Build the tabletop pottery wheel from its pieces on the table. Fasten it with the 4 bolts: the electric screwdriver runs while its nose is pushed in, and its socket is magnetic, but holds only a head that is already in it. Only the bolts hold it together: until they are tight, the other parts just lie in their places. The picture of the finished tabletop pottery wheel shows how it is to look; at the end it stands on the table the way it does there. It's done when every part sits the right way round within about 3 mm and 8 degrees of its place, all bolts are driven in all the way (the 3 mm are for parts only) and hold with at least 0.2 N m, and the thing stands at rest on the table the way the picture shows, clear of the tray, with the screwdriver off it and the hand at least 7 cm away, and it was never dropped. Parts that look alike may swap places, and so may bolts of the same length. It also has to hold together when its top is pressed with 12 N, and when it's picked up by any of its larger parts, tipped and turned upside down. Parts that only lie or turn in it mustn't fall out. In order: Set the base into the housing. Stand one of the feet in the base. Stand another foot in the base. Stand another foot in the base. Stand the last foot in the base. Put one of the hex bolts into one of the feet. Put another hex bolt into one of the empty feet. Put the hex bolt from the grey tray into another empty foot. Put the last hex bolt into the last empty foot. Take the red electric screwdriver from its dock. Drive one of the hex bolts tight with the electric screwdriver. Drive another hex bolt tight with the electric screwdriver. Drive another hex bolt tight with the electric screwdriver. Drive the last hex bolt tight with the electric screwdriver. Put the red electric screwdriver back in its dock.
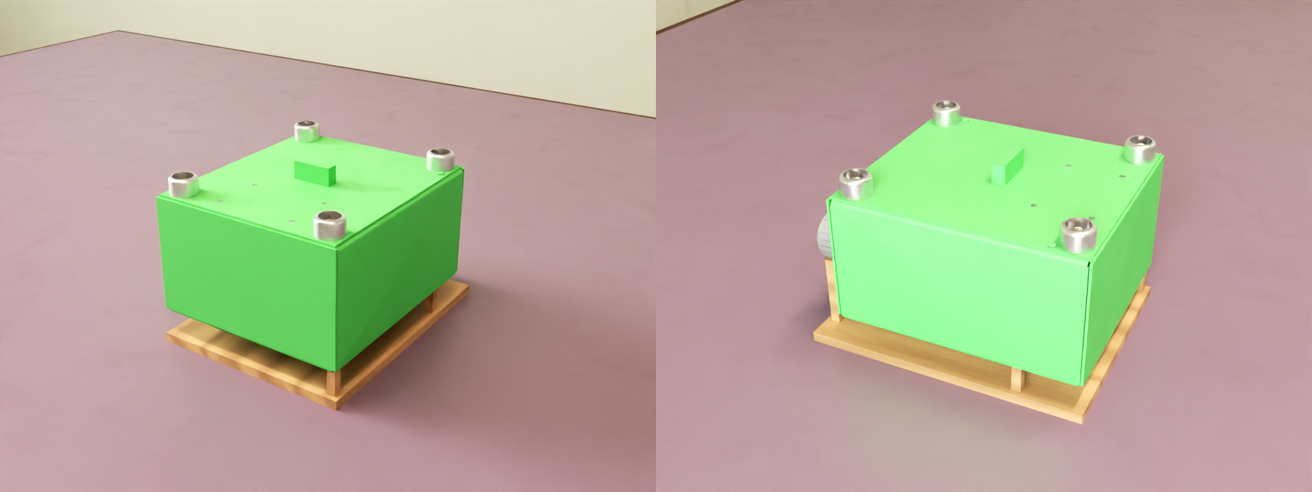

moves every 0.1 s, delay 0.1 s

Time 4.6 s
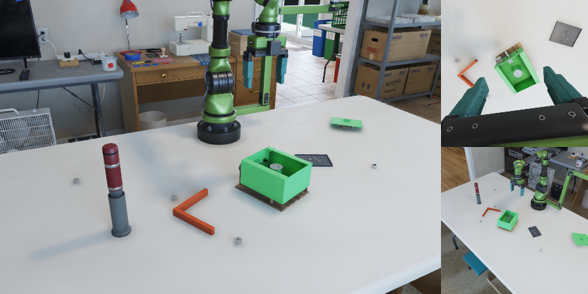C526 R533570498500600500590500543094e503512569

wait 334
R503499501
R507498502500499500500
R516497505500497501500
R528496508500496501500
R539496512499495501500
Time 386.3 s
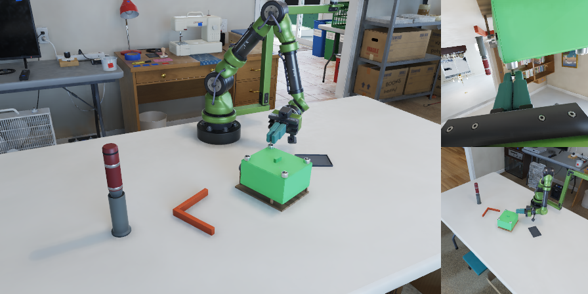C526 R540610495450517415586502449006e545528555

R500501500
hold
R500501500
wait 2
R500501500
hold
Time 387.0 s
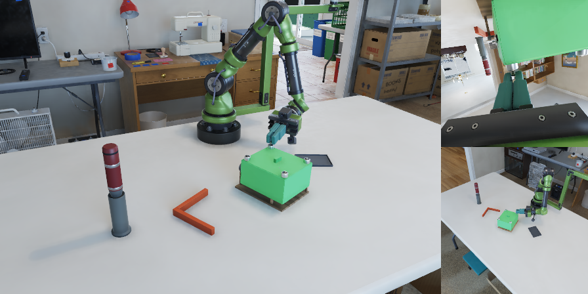C526 R540611495450517415586502449006e546528554

hold
hold
hold
hold
hold
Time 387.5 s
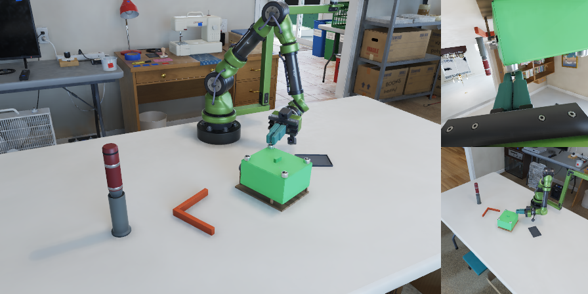C526 R540611495450517415586502449006e546528554

Re502500505
hold
hold
hold
hold
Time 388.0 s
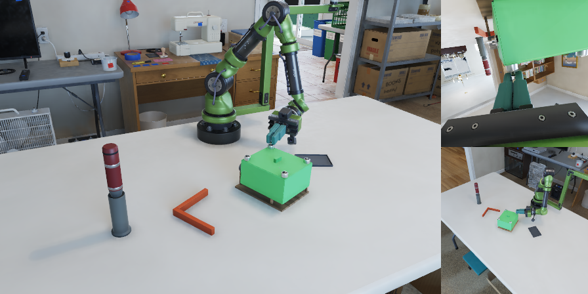C526 R540611495450517415586502449006e546528556

hold
hold
hold
hold
hold
hold
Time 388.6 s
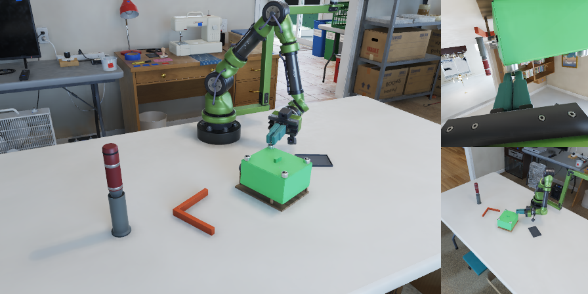C526 R540611495450517415586502449006e546528555

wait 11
R500501500
hold
hold
R500501500
hold
hold
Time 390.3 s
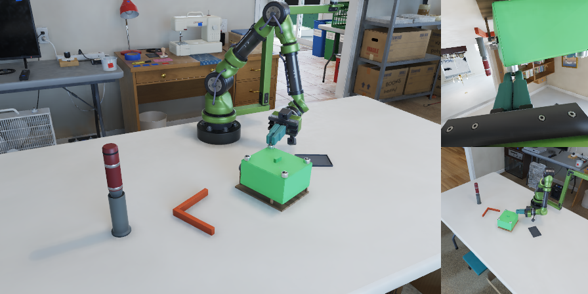C526 R540612495450517415586502449006e547529555

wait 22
R500500499
hold
hold
hold
hold
hold
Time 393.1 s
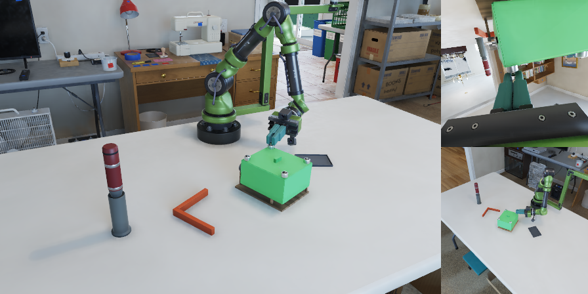C526 R540612495450517415586502449006e547529555

hold
hold
hold
hold
hold
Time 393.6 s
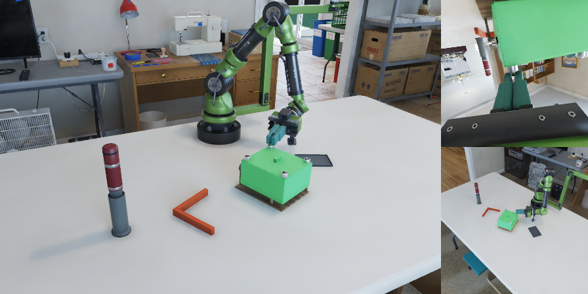C526 R540612495450517415586502449006e547529555

hold
hold
hold
hold
hold
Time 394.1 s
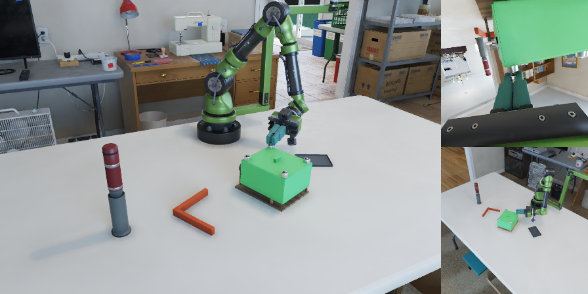C526 R540612495450517415586502449006e547529555

hold
hold
hold
hold
hold
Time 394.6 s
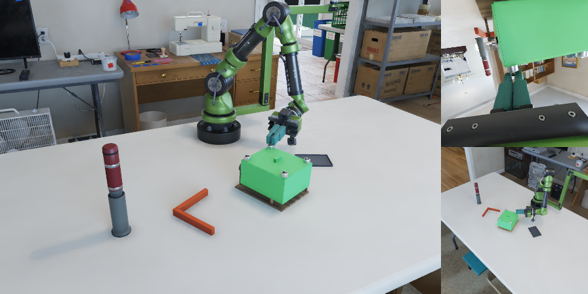C526 R540612495450517415586502449006e547529555

R500500500500500500514
R500500500500500500506
hold
hold
hold
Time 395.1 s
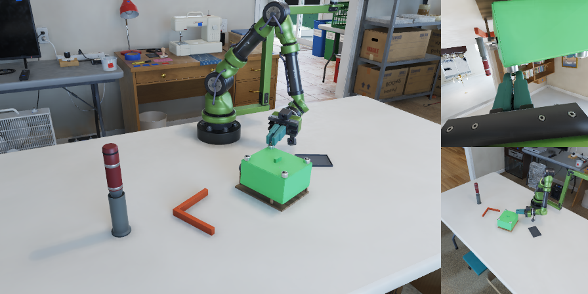C526 R540612495450517415586502449014e547529555

hold
hold
hold
hold
hold
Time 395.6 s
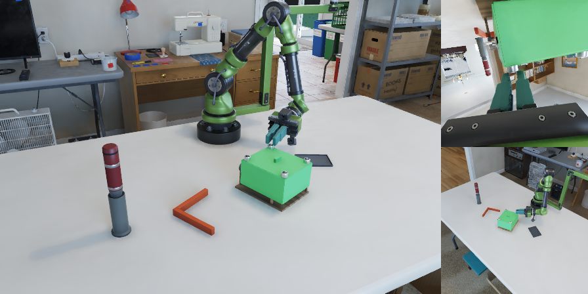C526 R540612495450517415586502449012e547529555

hold
hold
hold
hold
hold
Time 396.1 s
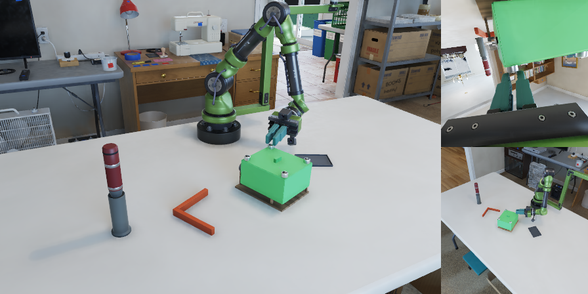C526 R540612495450517415586502449012e547529555

hold
hold
hold
hold
hold
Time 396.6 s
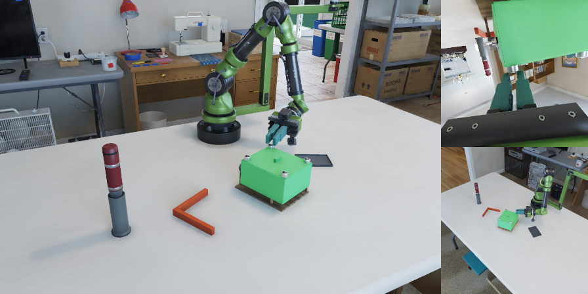C526 R540612495450517415586502449012e547529555

hold
hold
hold
hold
hold
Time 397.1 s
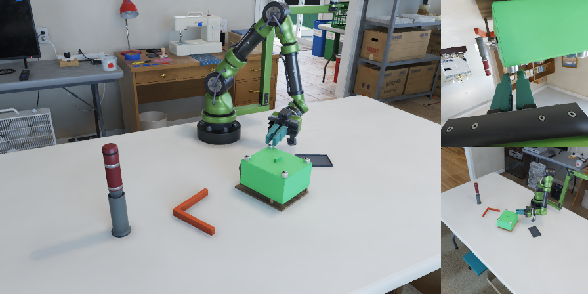C526 R540612495450517415586502449012e547529555

hold
hold
hold
hold
hold
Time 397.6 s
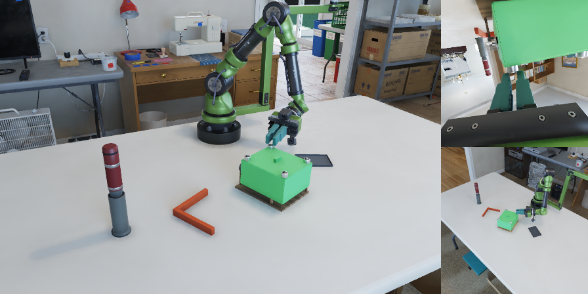C526 R540612495450517415586502449012e547529555

hold
hold
hold
hold
hold
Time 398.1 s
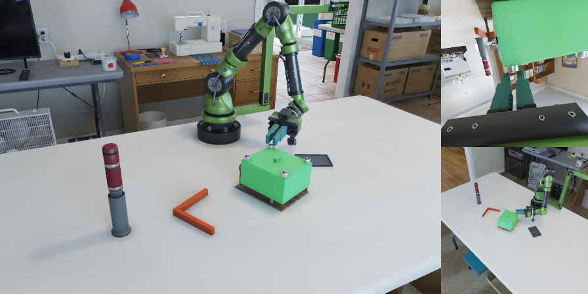C526 R540612495450517415586502449012e547529555

hold
hold
hold
hold
hold
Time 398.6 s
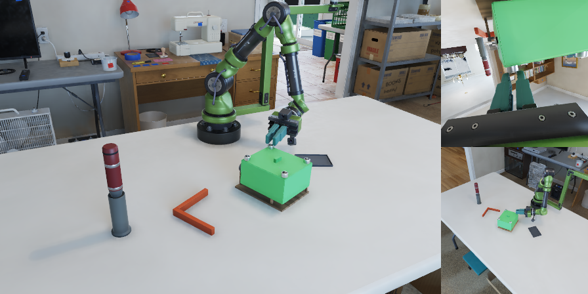C526 R540612495450517415586502449012e547529555

hold
hold
hold
hold
hold
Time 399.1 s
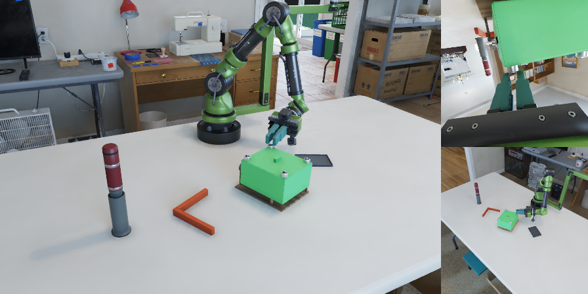C526 R540612495450517415586502449012e547529555

hold
hold
hold
hold
hold
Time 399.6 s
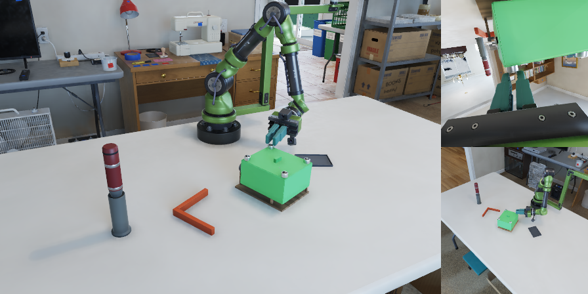C526 R540612495450517415586502449012e547529555

hold
hold
hold
hold
hold
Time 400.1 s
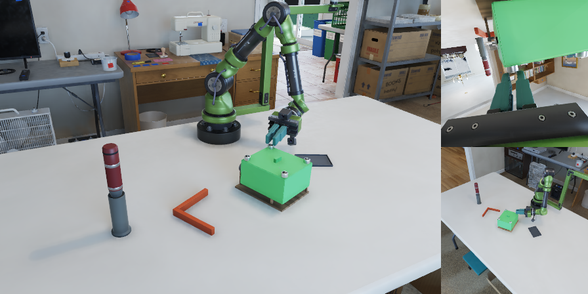C526 R540612495450517415586502449012e547529555

hold
hold
hold
hold
hold
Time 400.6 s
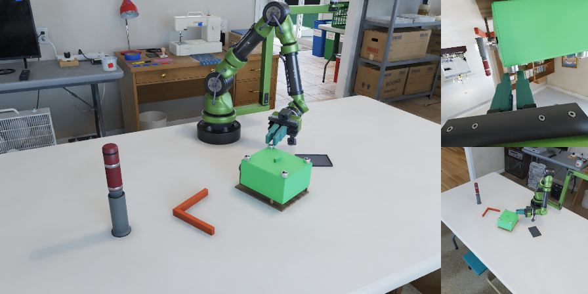C526 R540612495450517415586502449012e547529555

hold
hold
hold
hold
hold
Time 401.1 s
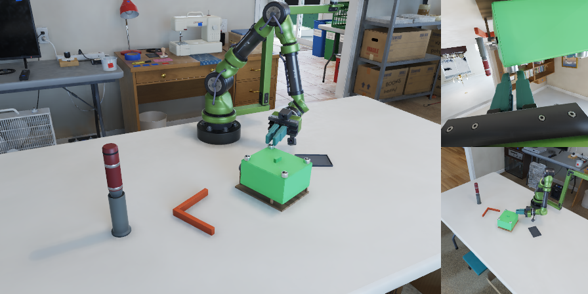C526 R540612495450517415586502449012e547529555

hold
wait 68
R500499500
R500497500
R498493498501501499500
R494490496504503497500
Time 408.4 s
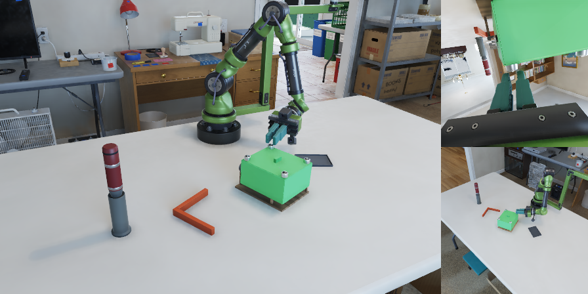C526 R540610494449518416586502449012e545527556

R489489493508506495500
R484490489511509492500
R480491486514512489500
R476492485516514488500
R475493485516515486540
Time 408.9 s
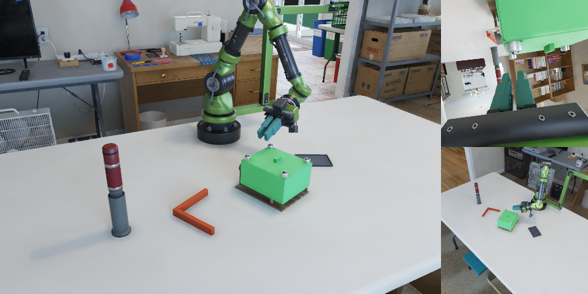C526 R532605489441540430577501436012e531520556

R474494485515515485540
R474494484514514484540
R474495484513514483540
R474496485513515482528
R474496485512515482500
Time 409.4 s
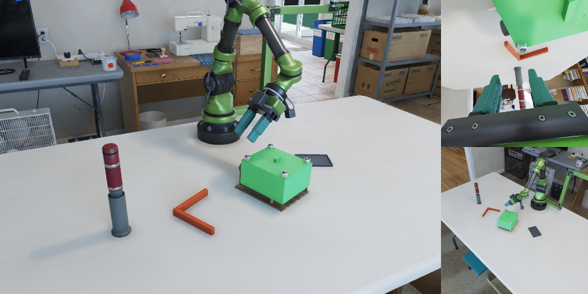C526 R516602480445576466554502416060e515515555

R474497485510514481500
R473498485509514480500
R473497485508514480500
R474497486507514480500
R474498486507514479500
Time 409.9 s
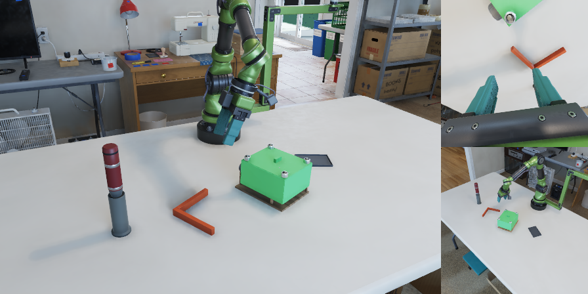C526 R502600472472596492530501405060e509516548

R473498486505515479500
R474499487504515478500
R474499487503514478500
R474500486501514478500
R473500486500515478500
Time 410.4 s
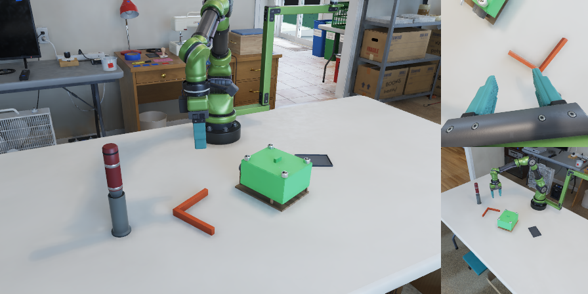C526 R487600464513599501503501400060e499521536

R472500486499515478500
R472501486498515478500
R472501486496515478500
R472500487495515478500
R472500488494515478500
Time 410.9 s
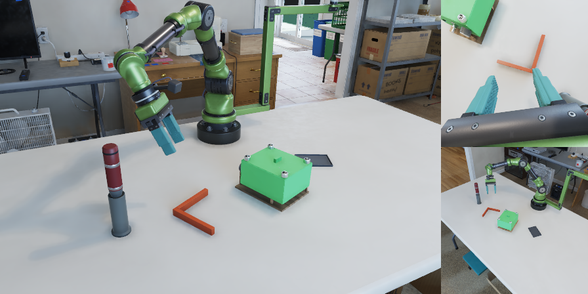C526 R472599456551585487475501403060e483530527

R472501488493515479500
R471502488491515480500e474518494
R471502489490515480500e479518492
R472502489490514481500e482520491
R471502489489514482500e483521491
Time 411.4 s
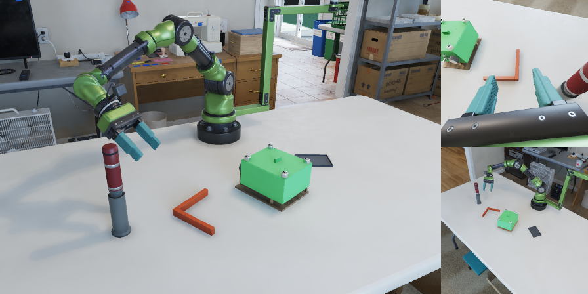C526 R456600450572556458449501414060e469540523

R471502489488514483500e484522491
R471502491487515483500e485522492
R471501491486515484500e486523492
R471501491485514485500e488525491
R475501489486513486500e491525490
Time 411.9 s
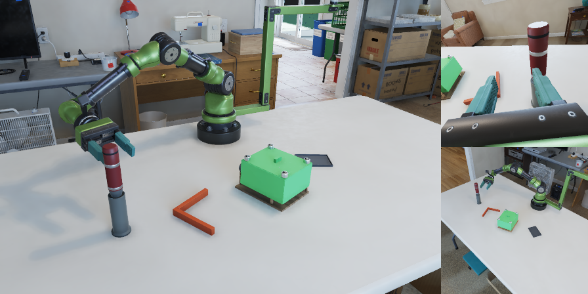C526 R440601445568519430428500430060e461553518

R483503486488511489500e497523489
R493504484491508493500e503519487
R503505483495505496500
R507505485497502498500e508509490
R507504489
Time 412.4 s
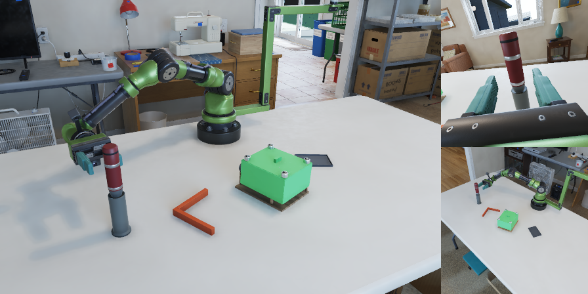C526 R437603437560500420420500440060e462562512

R505502493
hold
hold
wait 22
R501500499
R502500497
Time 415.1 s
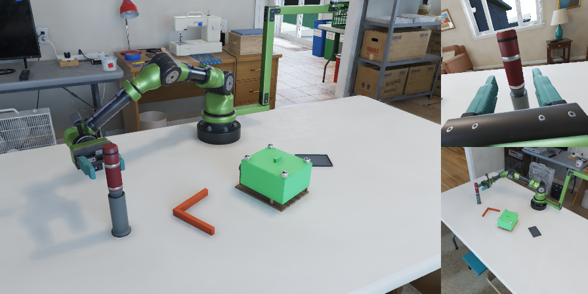C526 R438604435560499420420500440060e463563511

R504500495
R507500492
R509500489
R510499487
R510500487
